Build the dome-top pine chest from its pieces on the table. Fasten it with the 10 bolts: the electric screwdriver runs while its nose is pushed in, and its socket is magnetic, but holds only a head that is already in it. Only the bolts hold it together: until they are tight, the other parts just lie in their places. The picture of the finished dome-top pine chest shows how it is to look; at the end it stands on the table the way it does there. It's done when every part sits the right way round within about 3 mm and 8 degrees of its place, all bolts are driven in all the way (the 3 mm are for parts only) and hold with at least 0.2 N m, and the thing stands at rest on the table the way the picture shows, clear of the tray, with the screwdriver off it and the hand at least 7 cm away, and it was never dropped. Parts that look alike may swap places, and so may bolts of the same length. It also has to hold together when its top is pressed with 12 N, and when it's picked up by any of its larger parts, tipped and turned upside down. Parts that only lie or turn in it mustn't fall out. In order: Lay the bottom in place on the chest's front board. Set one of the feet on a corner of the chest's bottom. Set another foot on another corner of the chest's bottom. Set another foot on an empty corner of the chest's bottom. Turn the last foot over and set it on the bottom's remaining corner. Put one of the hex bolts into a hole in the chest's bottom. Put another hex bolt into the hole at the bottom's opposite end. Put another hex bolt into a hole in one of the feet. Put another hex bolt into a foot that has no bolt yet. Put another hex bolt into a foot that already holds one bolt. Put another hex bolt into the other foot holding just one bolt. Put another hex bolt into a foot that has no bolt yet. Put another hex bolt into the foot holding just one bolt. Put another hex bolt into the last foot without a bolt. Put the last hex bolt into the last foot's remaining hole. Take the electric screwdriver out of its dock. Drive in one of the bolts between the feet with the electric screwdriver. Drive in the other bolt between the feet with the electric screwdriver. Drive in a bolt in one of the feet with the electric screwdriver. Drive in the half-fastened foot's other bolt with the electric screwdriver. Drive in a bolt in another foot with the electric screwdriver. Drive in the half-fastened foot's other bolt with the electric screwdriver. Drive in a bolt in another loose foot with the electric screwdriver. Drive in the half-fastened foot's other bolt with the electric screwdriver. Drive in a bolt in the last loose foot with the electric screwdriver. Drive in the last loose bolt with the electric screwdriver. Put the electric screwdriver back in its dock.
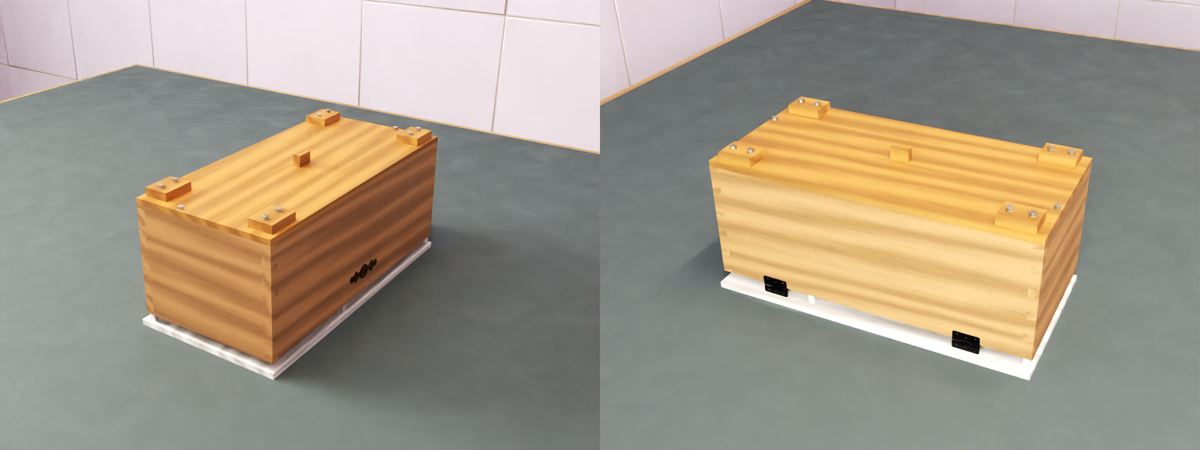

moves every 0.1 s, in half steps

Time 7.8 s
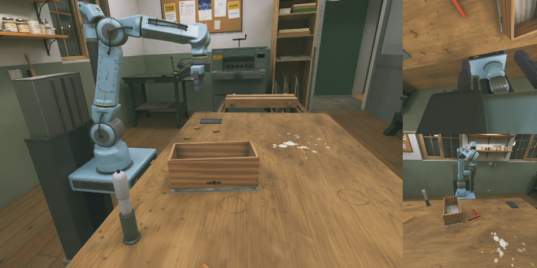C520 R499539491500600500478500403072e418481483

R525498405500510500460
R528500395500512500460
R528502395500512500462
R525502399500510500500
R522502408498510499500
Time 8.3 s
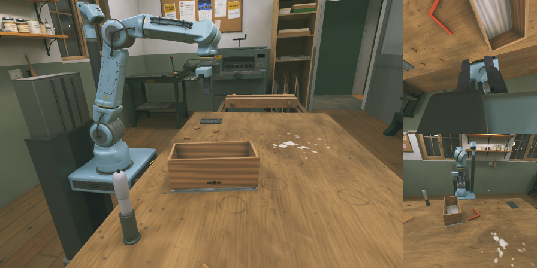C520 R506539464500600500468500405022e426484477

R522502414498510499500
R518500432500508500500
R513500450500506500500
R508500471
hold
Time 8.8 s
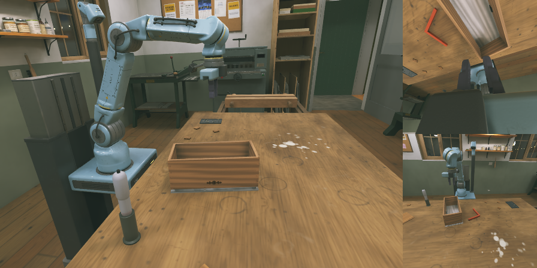C520 R511540447500600500462500407022e433487471

R501500498
hold
R500500500
hold
B500495500
B500487500
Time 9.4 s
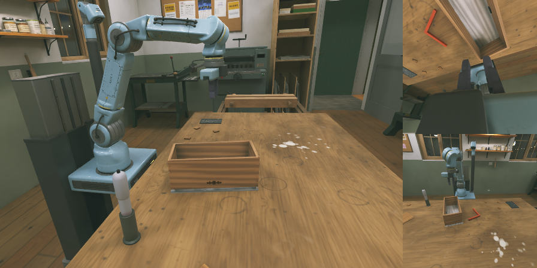C520 R511539446500600500462500407022e433487470

R499500497 B500477500
B500467500
B500457500
B500450501
B500445501
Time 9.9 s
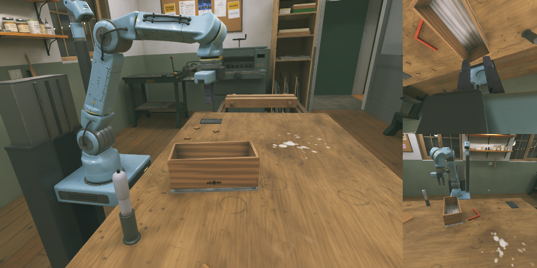C520 R506539424500600500462500407022e429487451

B500440500
B500437500
B500436500
B500436501
B500438501
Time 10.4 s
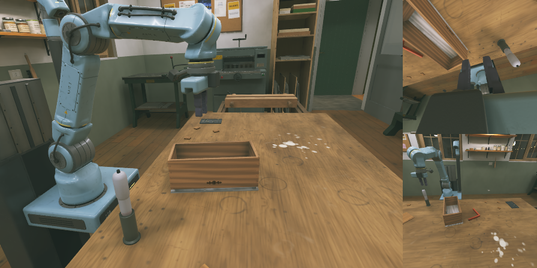C520 R500539390500600500462500407022e422487418

B500441500
B499446500
B499452500
B500459500
B501469500
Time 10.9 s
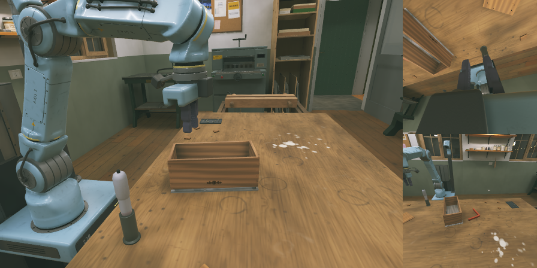C520 R494540364500600500462500407022e416487390

B500478501
B499488500
hold
hold
hold
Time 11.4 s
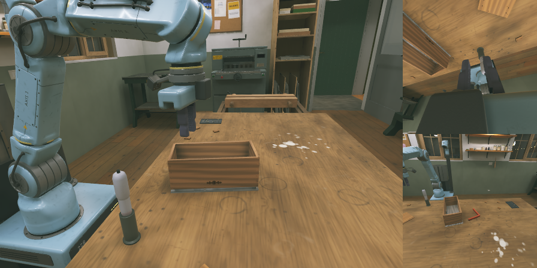C520 R493539360500600500462500407022e415487384

hold
hold
hold
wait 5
R503510492500502500500
R507526481500504500500
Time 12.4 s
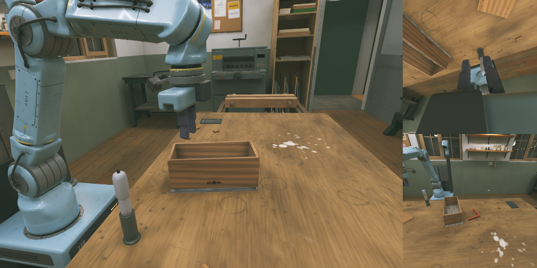C520 R494540359500600500462500408022e416487383

R510546465500508500500
R512564449500512500500
R515574440500516500500
R515580440500516500500
R514580441500514500500
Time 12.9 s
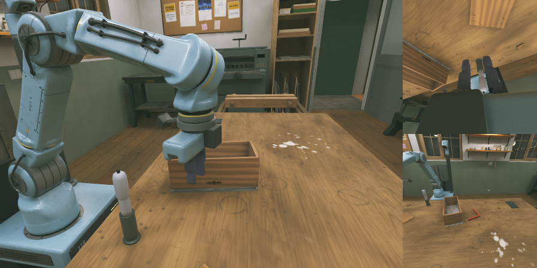C520 R497558346499600500452500413022e423492377

R515580440500516500500
R518578436498516499500
R519578435498516499500
R518576436501516498500
R515574440501516498500
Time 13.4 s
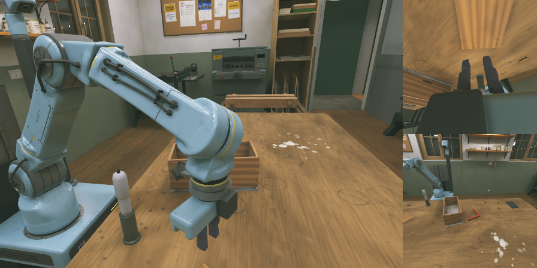C520 R502580328500600500439500421022e435502367

R514574441500514500500
R517574440500514500500
R518574443498514499500
R515574446498514499500
R509562461500510500500
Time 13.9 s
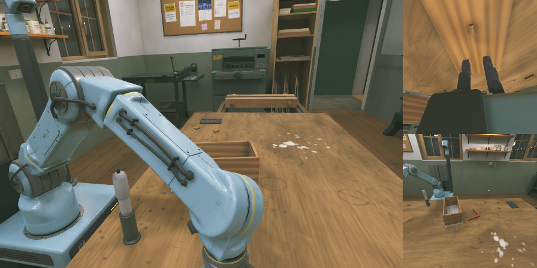C520 R506602311499600500428500430022e445517356

R503548480500506500500
R502528494
hold
hold
hold
hold
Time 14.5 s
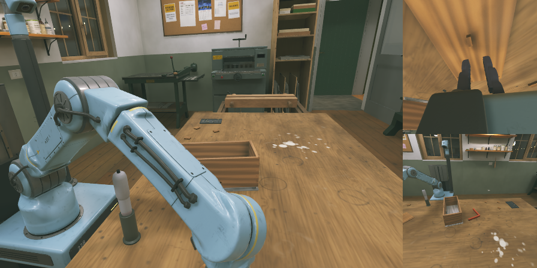C520 R507607310499600500427500432022e447521353

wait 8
R500502500
R505510493
R513520488
R517530483
R517536481
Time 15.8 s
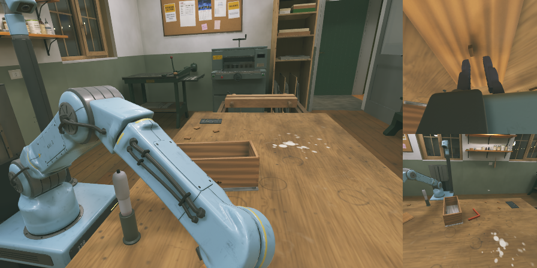C520 R510612307499600500427499432022e450526351

R511534487
R506526496
R501516498
R501510498
hold
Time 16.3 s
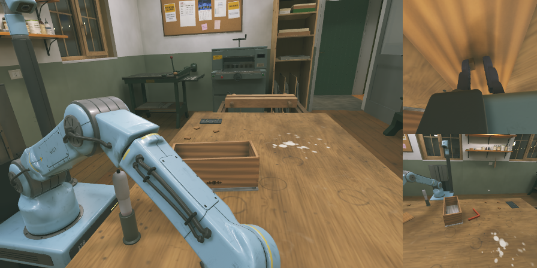C520 R511617306499600500427500432022e452531349

hold
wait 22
R500500500500500500478
hold
hold
hold
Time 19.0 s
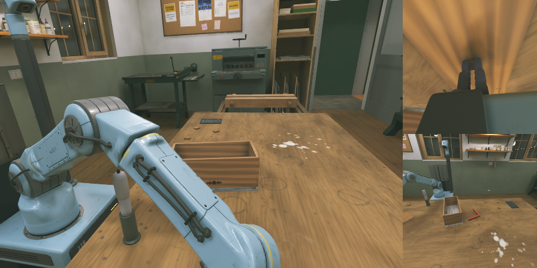C520 R511617306499600500427500432007e452531349

hold
hold
R499492502
R499472502
R498454516500498500500
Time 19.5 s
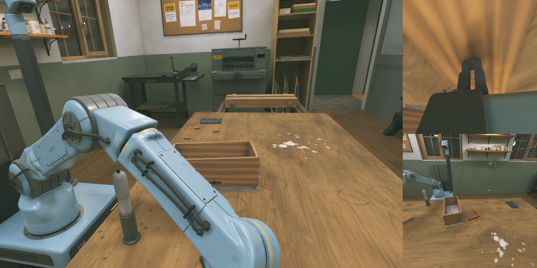C520 R511613306500600500427500432007e451529350

R499446546500492500500
R499446574500486500500
R499452589500482500500
R499458593500482500500
R499458593500482500500
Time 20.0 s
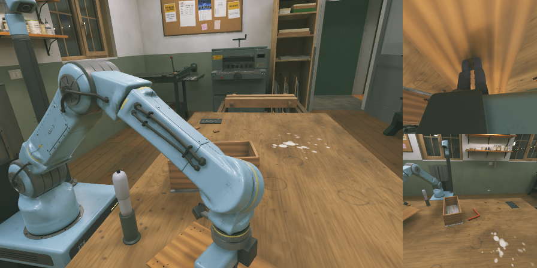C520 R510600328500600500438500422007e446515362

R500458589500482500500
R500458591501482503500
R499460593501482503500
R497462594500482500500
R495462594500482500500
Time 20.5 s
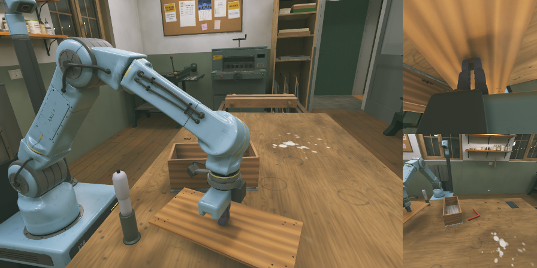C520 R509589353500600500452500412007e440504376

R495460592500482500500
R495460592502482501500
R495456594502480501500
R495458592500482500500
R497466592500482500500
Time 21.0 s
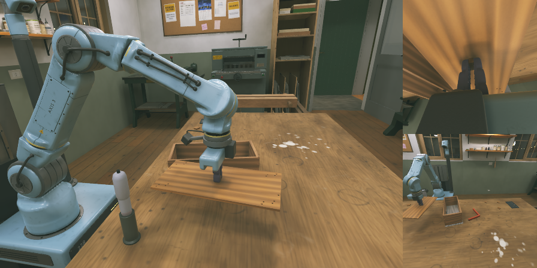C520 R508578379500600500468500405007e434497387

R500478596500482500500
R502486598499484502500
R501492600500486500500
R499496599502486501500
R496498601500486500500
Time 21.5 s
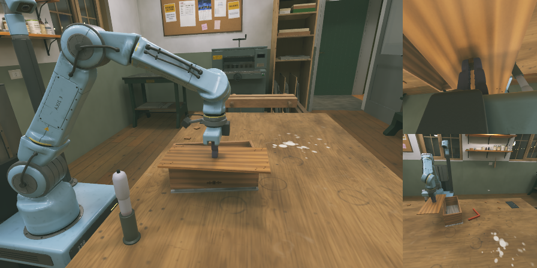C520 R508576406499600500482500402007e432495397

R498500601500486500500
R500500604500486500500
R502500603500486500500
R500506597500486500500
R498514584502488501500
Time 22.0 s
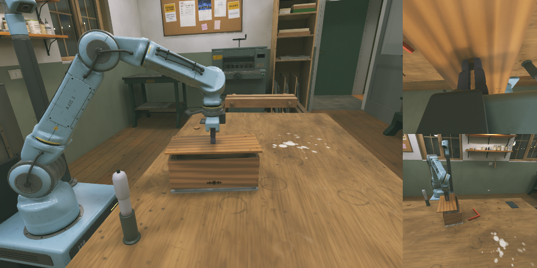C520 R507577433499600499496499400007e434498408

R497522563502492501500
R499530532
R499528508
R499514497
hold
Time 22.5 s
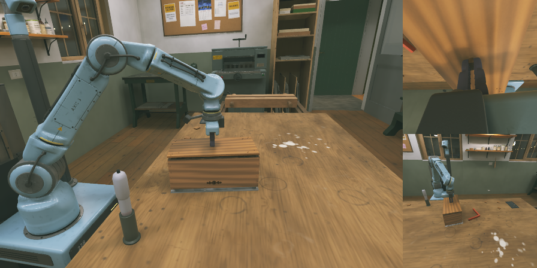C520 R507583439499600500498500400007e437500412

hold
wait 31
R501502498
R499508496
R499510496
R499506497
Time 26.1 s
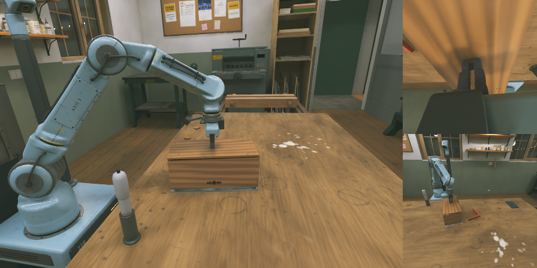C520 R507584439499600500498500400007e437500412

R500504500
R500504500
R500504500
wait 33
R500502500
R500500500500502500500
hold
R501500498
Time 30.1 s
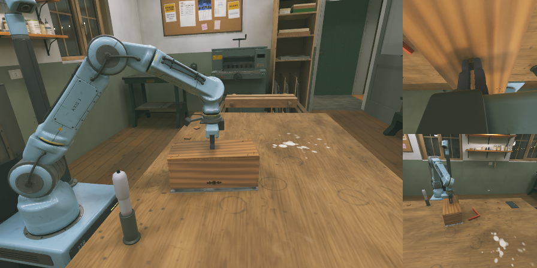C520 R507585439500600500497500400007e437500412

R503502499
R503504499
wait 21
R500502500
R499500502
R499500502499502502500
hold
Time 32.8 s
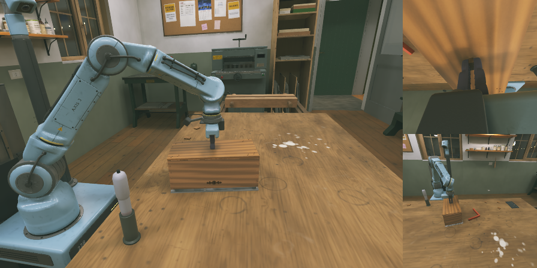C520 R507585439499600500497500400007e438501412

hold
R500502500502500501500
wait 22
R500500500
R500498500
hold
R500500500
